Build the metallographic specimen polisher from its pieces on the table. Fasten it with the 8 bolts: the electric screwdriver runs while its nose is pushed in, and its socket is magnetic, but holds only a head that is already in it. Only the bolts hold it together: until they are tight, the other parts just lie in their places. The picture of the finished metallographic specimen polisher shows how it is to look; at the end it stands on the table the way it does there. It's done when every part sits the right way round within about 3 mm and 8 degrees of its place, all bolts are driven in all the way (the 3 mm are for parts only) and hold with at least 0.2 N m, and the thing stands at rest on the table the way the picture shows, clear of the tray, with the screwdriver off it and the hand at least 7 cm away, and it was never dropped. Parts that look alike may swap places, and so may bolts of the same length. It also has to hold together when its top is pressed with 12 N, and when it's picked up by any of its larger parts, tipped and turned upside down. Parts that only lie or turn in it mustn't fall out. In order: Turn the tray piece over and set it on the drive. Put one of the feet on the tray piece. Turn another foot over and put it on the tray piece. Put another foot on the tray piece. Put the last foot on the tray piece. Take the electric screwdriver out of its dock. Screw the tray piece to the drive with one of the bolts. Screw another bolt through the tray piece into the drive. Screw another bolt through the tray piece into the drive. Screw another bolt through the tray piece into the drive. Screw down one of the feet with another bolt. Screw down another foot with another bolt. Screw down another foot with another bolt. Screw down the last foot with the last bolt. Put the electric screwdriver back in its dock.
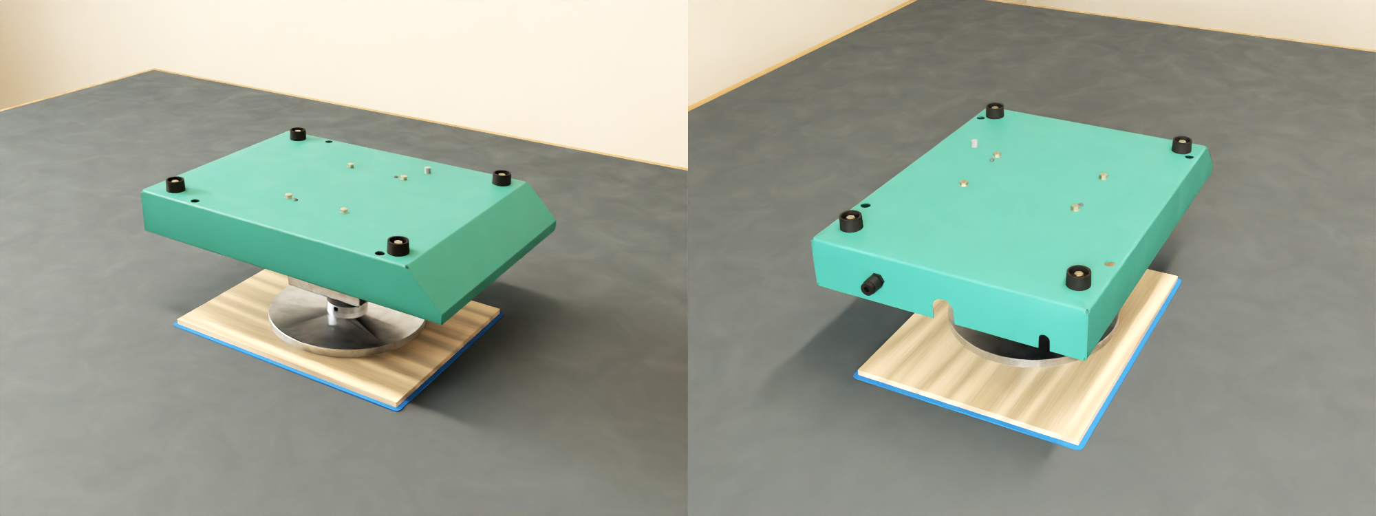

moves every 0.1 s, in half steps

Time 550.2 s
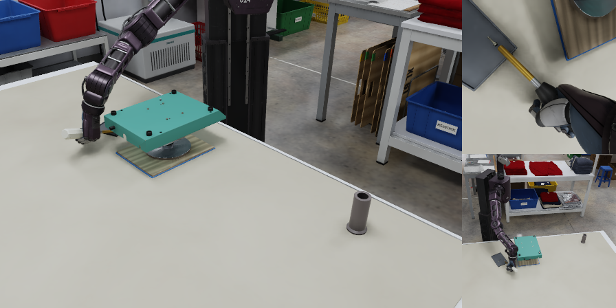C532 R385673549420557516547577457000t529553586i517531558m505530558r492526555l482525553e429606609

Rr499511489
R502498502
hold
hold
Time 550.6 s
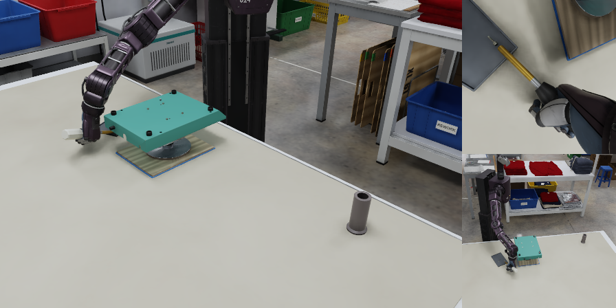C532 R385673549420557516547577457000t529553586i517531558m505530558r492526555l482525553e429606609

hold
hold
R502498502
R502500502
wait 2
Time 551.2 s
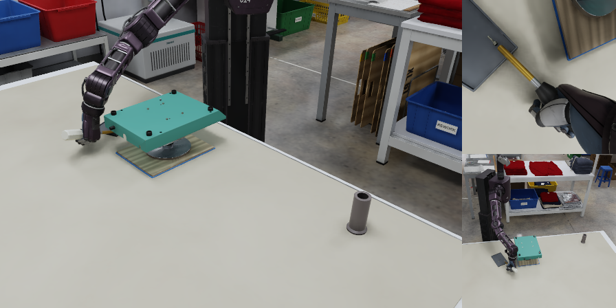C532 R385674549420557516547577457000t529553586i517531558m505530558r492526555l482525553e430606608

hold
hold
hold
hold
Ri501507489
hold
Rl500510485
hold
hold
Rr499511489
hold
hold
hold
Ri501507490
hold
hold
hold
hold
Rl499509485
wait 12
R502498504
R505496510496500502500
R507494515l500510484
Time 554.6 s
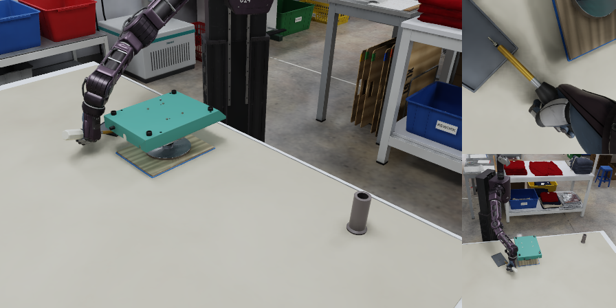C532 R385674549420557516547577457000t529553586i517531558m505530558r493526555l482525553e428607610

R508494517
R508498519
R510498521
R510496521
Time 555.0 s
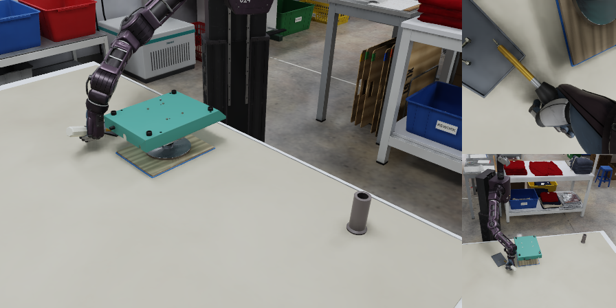C532 R387673553419557515546577457000t529553586i517531558m505530558r493526555l482525553e424608616

R510498521
R510498519l499510485
R510498519i500508490
R510498517
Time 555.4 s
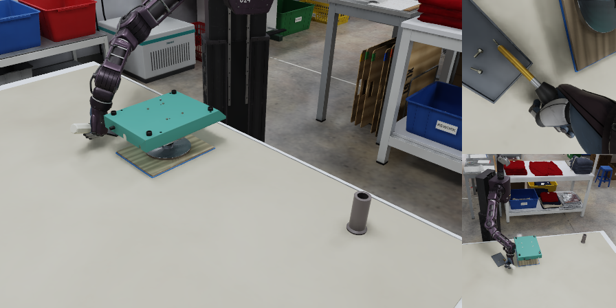C532 R389673557419557515546577457000t529553586i517531558m505530558r493526555l482525553e421608621

hold
R502496504
hold
hold
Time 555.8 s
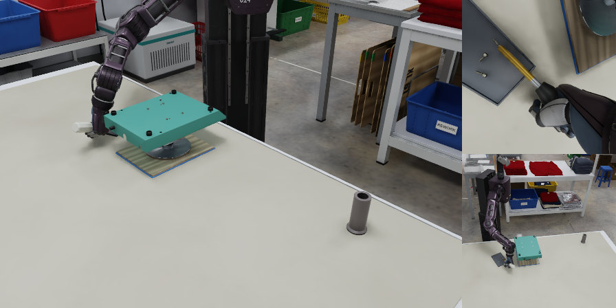C532 R389673559419557515546577457000t529553586i516531558m505530558r493526555l482525553e420607622

hold
hold
Ri501507490
hold
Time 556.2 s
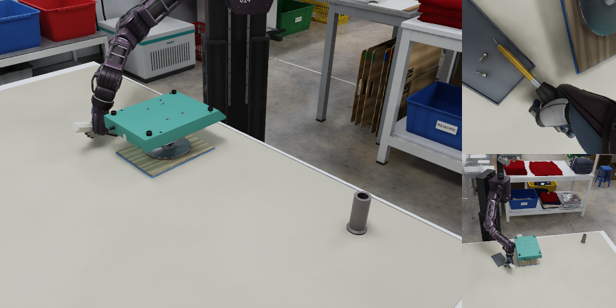C532 R389673559419557515546577456000t529553586i516531558m505530558r493526555l482525553e420607622

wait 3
R502498502
R502498504500502500500
R501498510500506500500
R503498514
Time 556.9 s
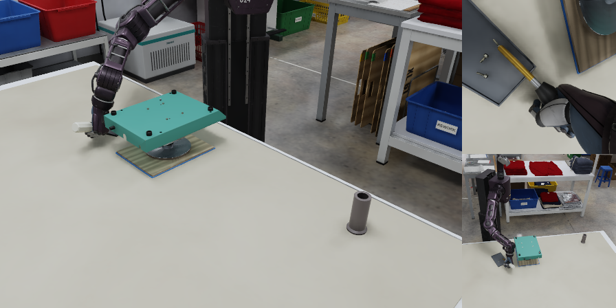C532 R389673559419557516545578456000t529553586i517531558m505530558r493526555l482525553e420607622

R507496515
R511496515
R512498517
R510498517
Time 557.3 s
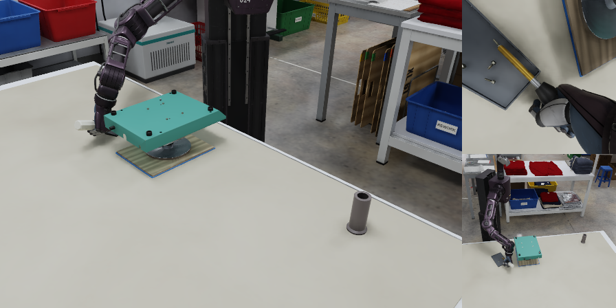C532 R391673563419556517545578455000t529553586i517531558m505530558r493526555l482525553e418607626

R510498517500502498500
R510498517i501507490
R510498517
R507498513
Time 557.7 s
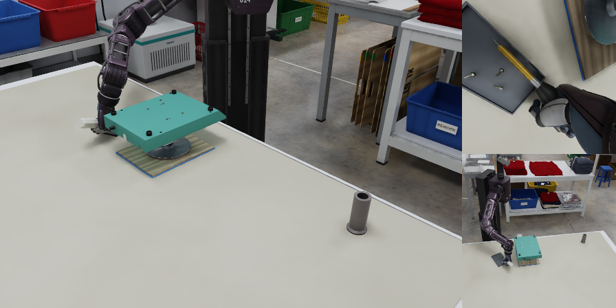C532 R392673566420557518545577455000t529553586i517531558m505530558r493526555l482525553e416606629

hold
Rl499510486
hold
hold
